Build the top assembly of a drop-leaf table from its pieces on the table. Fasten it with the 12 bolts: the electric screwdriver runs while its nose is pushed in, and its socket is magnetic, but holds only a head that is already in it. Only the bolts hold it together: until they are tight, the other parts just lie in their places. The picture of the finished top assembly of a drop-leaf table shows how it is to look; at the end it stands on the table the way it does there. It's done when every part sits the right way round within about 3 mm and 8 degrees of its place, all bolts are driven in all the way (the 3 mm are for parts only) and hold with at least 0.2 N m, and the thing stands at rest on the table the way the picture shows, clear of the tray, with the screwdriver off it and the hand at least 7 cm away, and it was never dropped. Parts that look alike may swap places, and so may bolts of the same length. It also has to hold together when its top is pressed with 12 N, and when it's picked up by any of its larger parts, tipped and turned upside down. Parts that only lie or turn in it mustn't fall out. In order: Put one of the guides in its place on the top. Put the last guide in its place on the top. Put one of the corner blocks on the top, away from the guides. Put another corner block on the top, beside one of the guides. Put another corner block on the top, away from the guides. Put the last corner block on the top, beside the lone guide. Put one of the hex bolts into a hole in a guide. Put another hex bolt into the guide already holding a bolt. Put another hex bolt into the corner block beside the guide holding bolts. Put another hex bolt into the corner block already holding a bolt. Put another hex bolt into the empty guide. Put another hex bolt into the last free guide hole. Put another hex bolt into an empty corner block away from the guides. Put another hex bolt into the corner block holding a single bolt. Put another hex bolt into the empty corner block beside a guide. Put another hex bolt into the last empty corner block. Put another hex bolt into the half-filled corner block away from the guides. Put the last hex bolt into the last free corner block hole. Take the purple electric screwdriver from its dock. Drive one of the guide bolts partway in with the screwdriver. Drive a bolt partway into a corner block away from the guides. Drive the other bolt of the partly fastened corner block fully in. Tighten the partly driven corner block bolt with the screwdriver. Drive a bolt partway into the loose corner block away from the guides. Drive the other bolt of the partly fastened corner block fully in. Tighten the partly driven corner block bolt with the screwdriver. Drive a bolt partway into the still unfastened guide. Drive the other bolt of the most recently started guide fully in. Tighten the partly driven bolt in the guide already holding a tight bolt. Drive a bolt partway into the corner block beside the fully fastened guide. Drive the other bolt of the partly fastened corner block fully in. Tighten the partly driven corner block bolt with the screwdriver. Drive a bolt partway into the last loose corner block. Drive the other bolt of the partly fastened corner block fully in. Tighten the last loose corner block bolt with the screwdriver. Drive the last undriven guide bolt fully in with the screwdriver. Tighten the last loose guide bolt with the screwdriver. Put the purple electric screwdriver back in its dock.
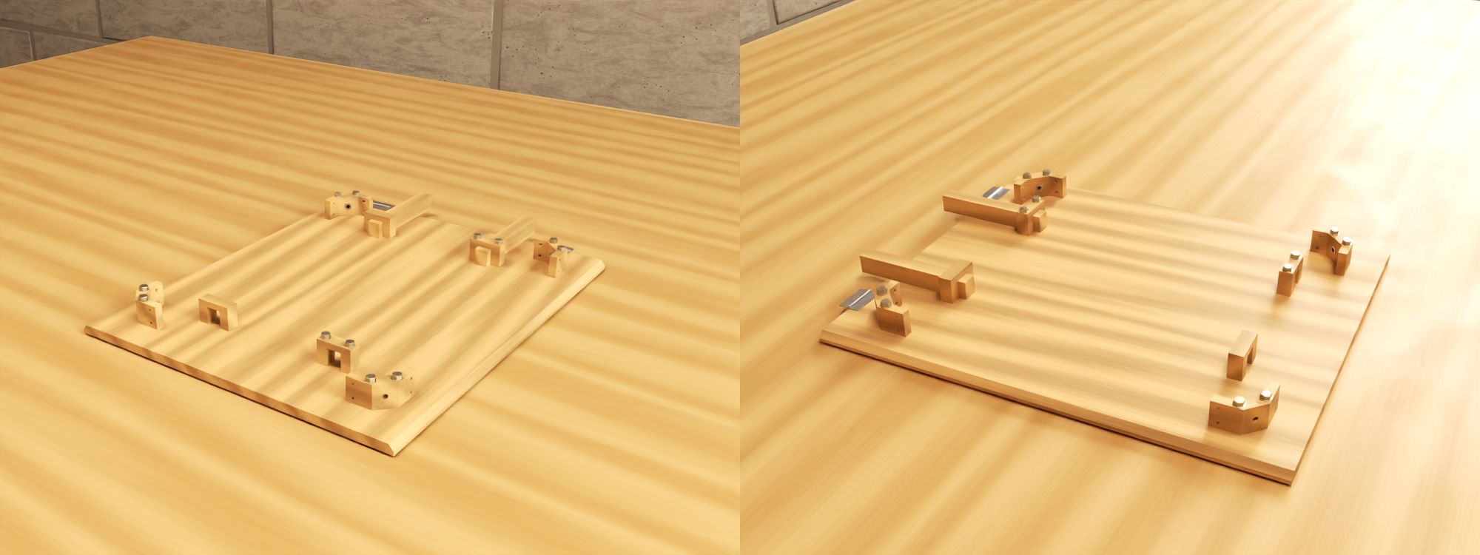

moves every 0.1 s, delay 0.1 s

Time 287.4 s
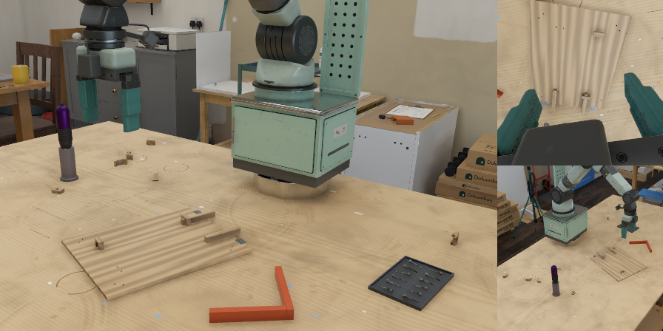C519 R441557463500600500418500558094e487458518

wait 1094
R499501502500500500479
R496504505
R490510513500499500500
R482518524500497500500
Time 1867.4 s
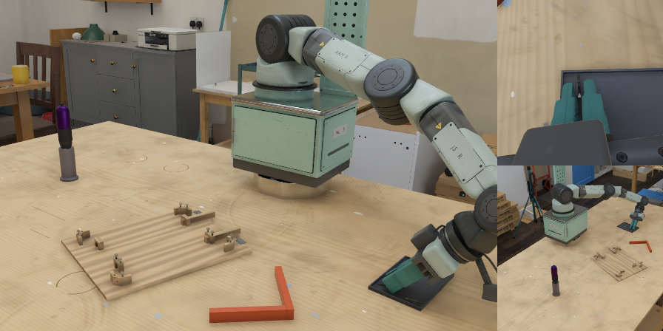C519 R564619439443574536555500584010e572544489

hold
hold
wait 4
R500501500500500500490
hold
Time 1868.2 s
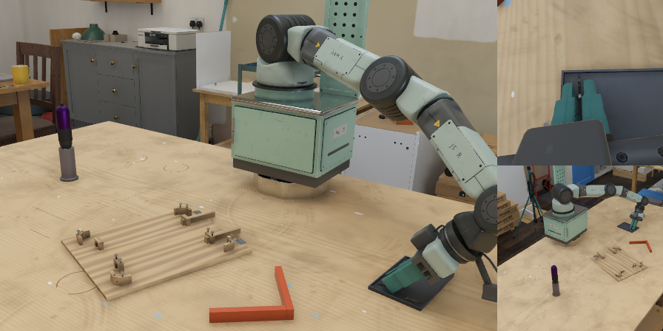C519 R564619439443574536555500584010e571543487

hold
hold
hold
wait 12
R499500500500499500514
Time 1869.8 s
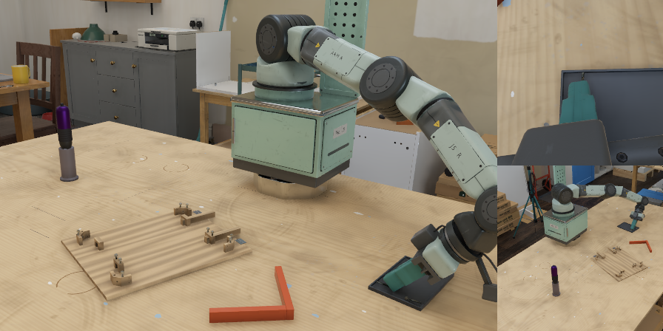C519 R564619439444574537555500584000e571543487

R500500500500499500511
R500499500500500500500
hold
hold
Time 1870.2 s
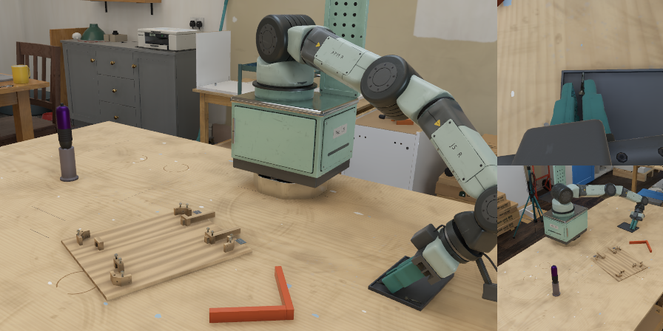C519 R564619439443574536554500584011e571542488

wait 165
R500497500
R500489500
R500482500
R500485500499501498500
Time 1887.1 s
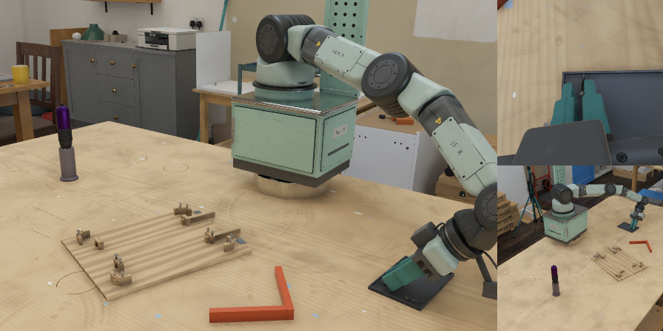C519 R564617439443574536554500584011e572540488

R499492500497503495500
R498495501495506492500
R497495503494507491500
R497498503494506493500
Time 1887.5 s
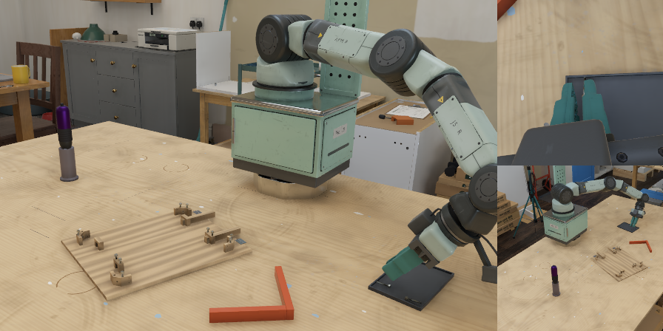C519 R563612439450579536558500582011e574528488

R498500503496504495500
R499501502498502497500
hold
R500500500
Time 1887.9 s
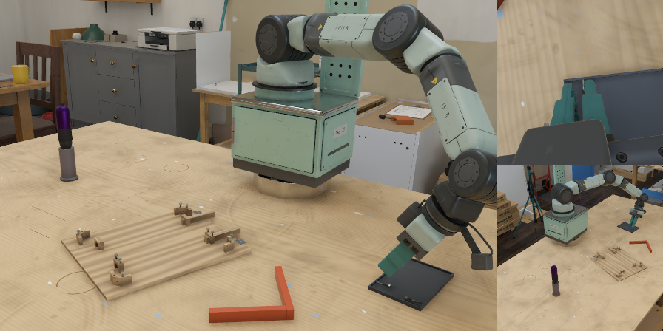C519 R562612440458585534563500578011e575519489

hold
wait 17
R500501500501500501500
R500503500503500504500
R499507500506500508500
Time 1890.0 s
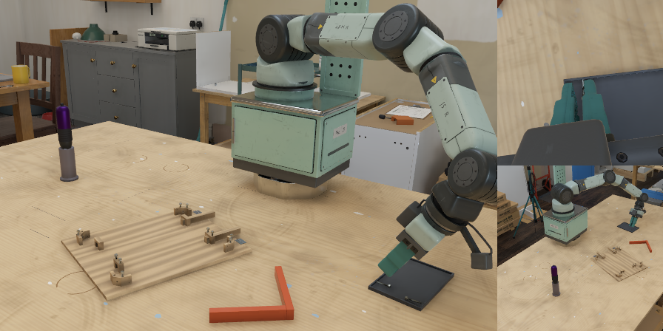C519 R562612440458584534563500578011e575520489

R500510500508500510500
R500510500507500509500
R500509501
R499507500
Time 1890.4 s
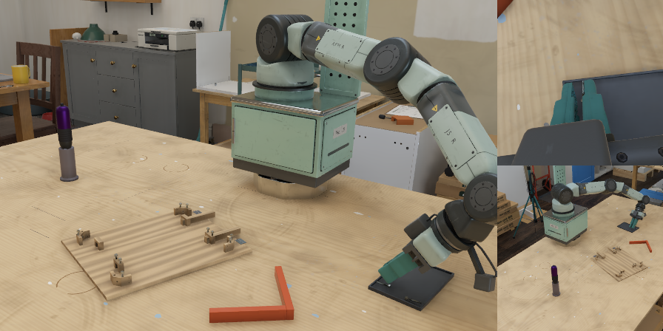C519 R562615440449575541563500578011e571536487

hold
R500502500
hold
hold
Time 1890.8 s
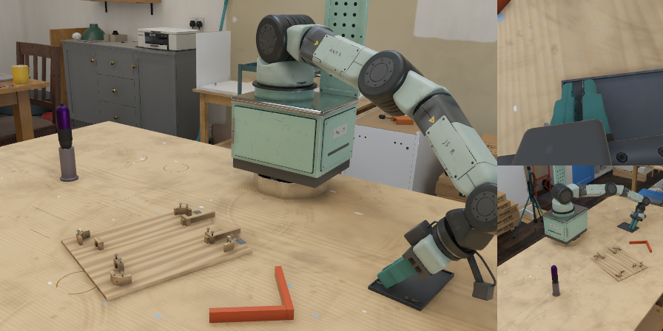C519 R562617440448574542563500578011e569540486

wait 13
R500501500
hold
R499501500
R500501500
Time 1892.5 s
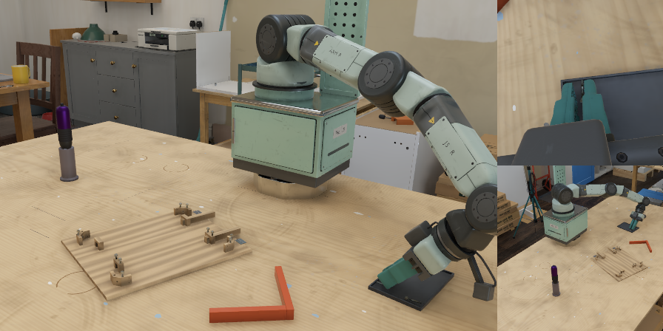C519 R562618440448574542563500578011e569540486

R500501500
R500502500
hold
hold
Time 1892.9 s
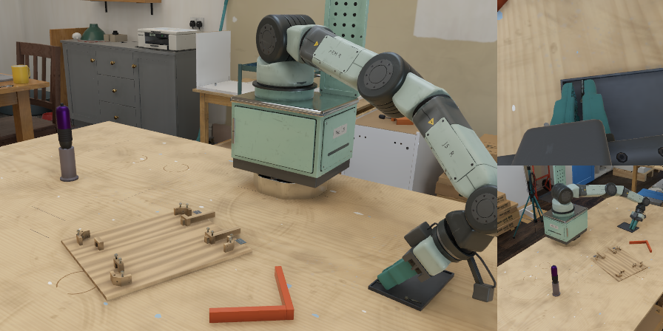C519 R562618440448574542563500578011e569541486

R501501501
R502501502
R502501502
R502501502
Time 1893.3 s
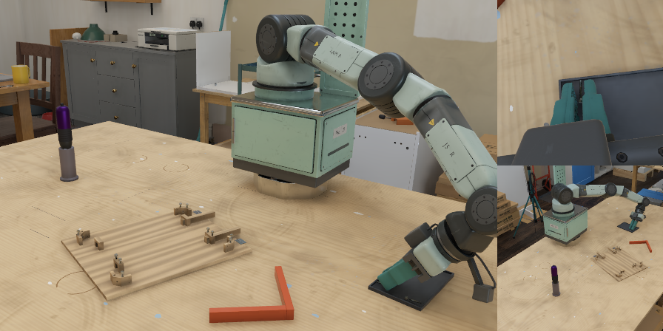C519 R563618441448574542563500578011e569541486

hold
R501501501
hold
R500502500
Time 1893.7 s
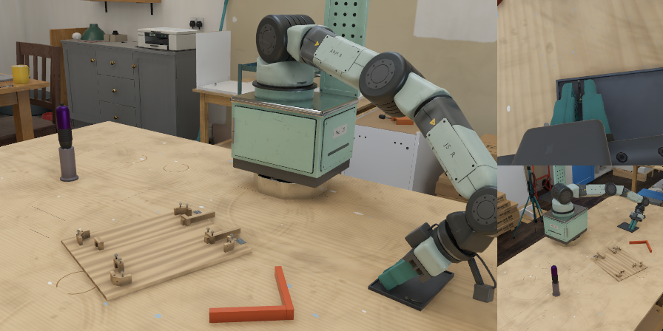C519 R563619441448574542563500578011e570541487

hold
R500501500
R500501500500500500500
hold
hold
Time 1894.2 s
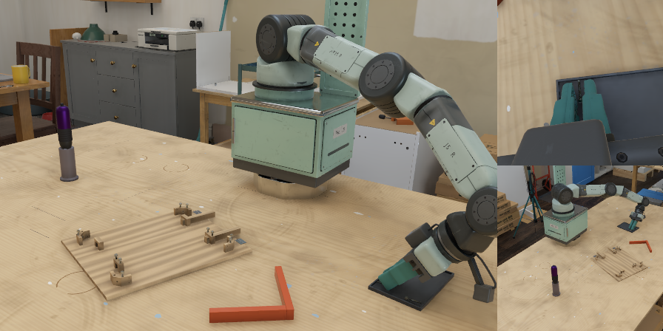C519 R563619441448574542563500578011e570541487

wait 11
Re496498497
hold
hold
hold
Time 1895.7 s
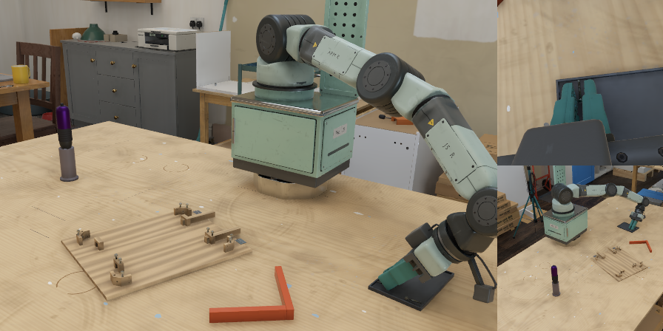C519 R563619441448574542563500578011e569541486

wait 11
R500501500500500500489
hold
hold
hold
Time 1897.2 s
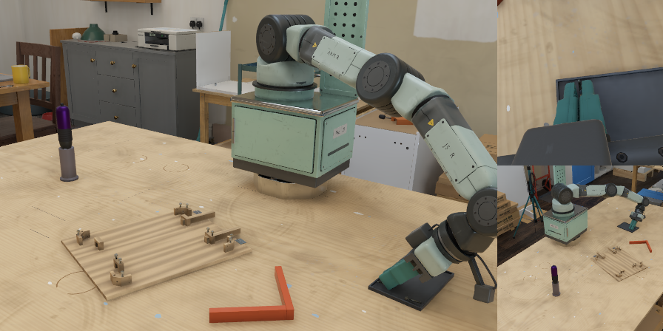C519 R563619441448574542563500578006e569541486

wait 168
R500496500
R500490500
R494479501499500499500
R484469504498500498500
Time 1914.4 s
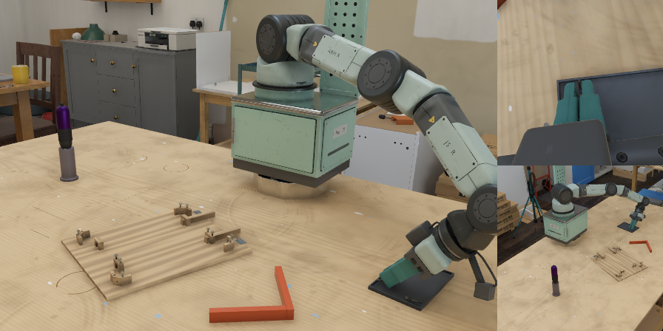C519 R563617441448574542563500578006e569538486

R473466507496501495500
R462471510494501493500
R453478512492502490500
R449483514491502489500
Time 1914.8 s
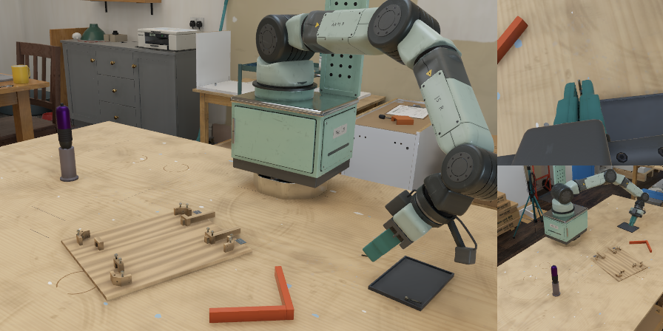C519 R553605444453580538563500577006e572512488

R449487515491502489500
R449490515491502489500
R449492514491502489500
R449494514490502489500
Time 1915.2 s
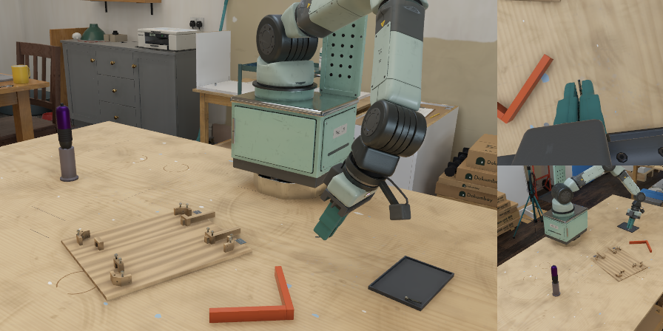C519 R532600449468590528566500576006e561489490

R447495514490502489500e447466503
R447495515490502489500
R448496514490502489500
R449498513490502490500
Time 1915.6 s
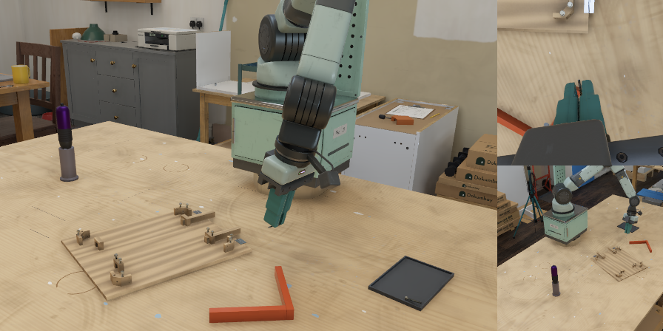C519 R511597456483597515567500574006e540475492

R449499513490502490500
R448499514490502489500
R449499514490502489500
R448499514489502489500
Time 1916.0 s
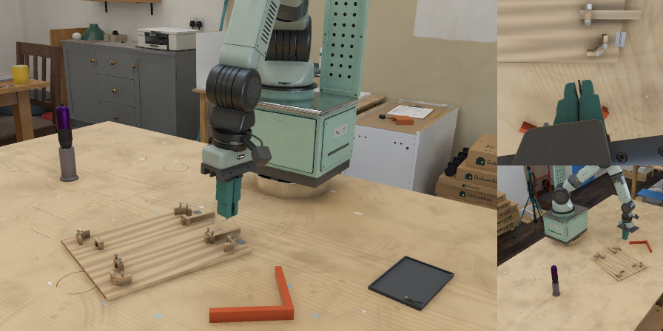C519 R490597461498600501569500572006e513468496

R448500515489502489500
R447500516489502489500
R447500516490502490500e430512545
R447501515489502490500
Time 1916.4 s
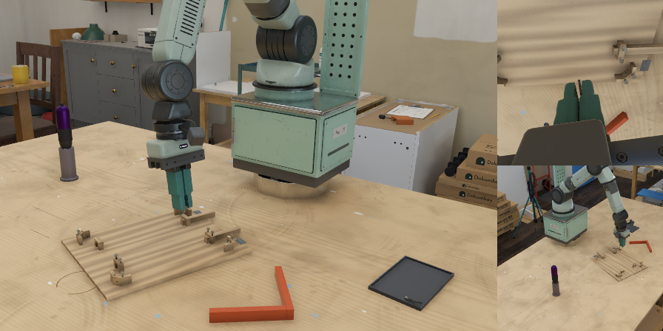C519 R469597468513598486571500570006e482468510

R446502515489502489500
R447503515489502489500
R449504514489502490500
R448505515489502490500
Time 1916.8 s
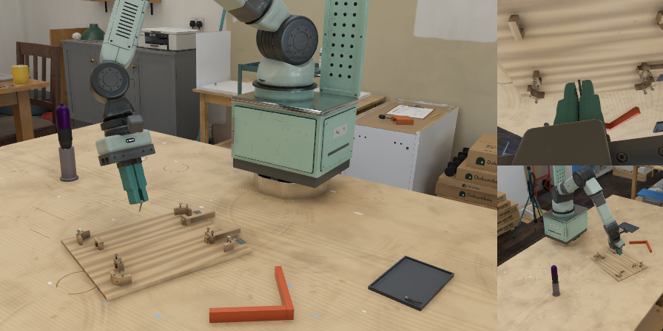C519 R447597474527592471573500568006e458476529

R448507515488502490500
R450510514488502490500
R454514514489502491500
R464516510491502493500
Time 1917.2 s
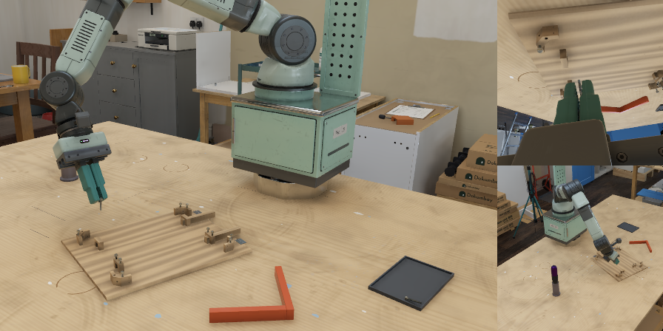C519 R426600480538582456575501566006e444492544

R475516507494502495500
R488512503497501497500
R496508501
R499503500
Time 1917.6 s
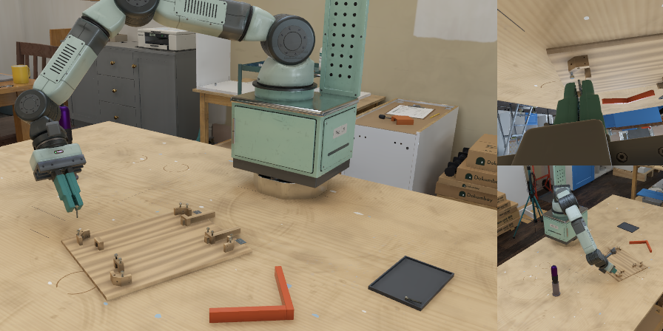C519 R415606483543574448576501565006e438507549

hold
hold
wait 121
R501500499
R504500496500501499500
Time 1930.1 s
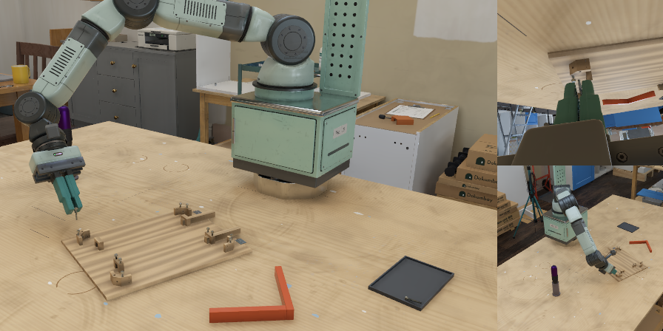C519 R415607483543574448576501565006e437507549

R507502492501502499500
R508506490501502498500
R507509491501502498500
R504509496
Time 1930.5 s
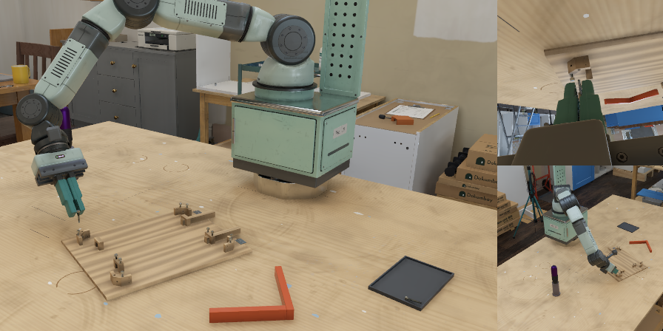C519 R417608481543573448578499563006e438507547

R501506499
R500504500
hold
hold
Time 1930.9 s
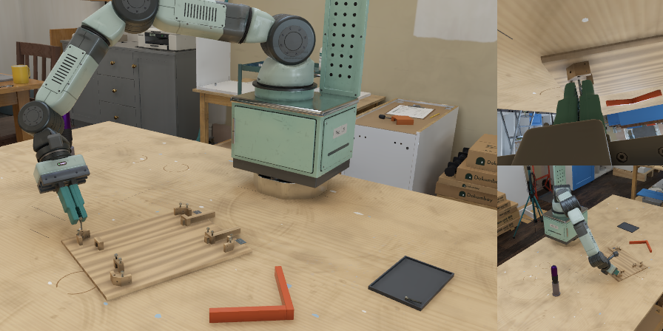C519 R418611480544573448578498562006e437510546

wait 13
R500500500500501501500
R500500501499502501500
R501500501499503502500
R501500501499503501500
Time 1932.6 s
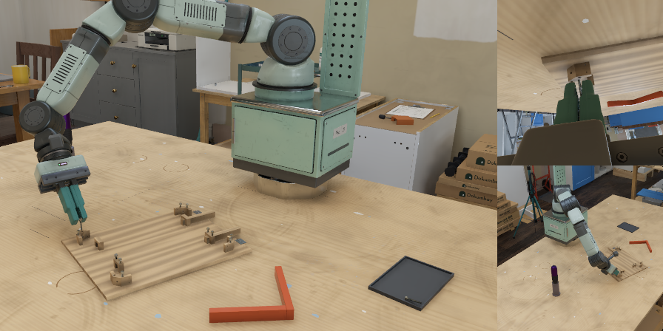C519 R418611480542573447579499561006e437509547

hold
hold
hold
hold
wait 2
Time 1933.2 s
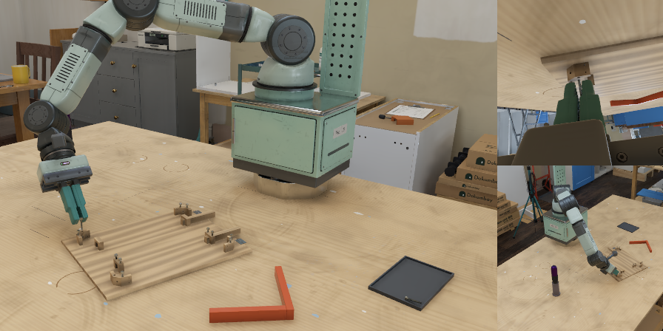C519 R419611480540573445581500559006e437508548

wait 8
R500501500
R500502500
R500502500
R500502500
R500502500
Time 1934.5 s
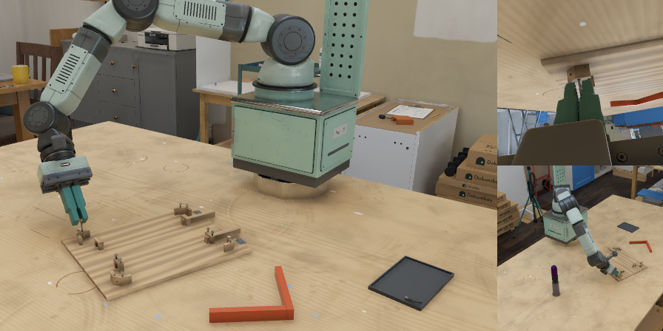C519 R419611480540573445581500559006e437509548

R500503500
hold
R500502500
R500502500
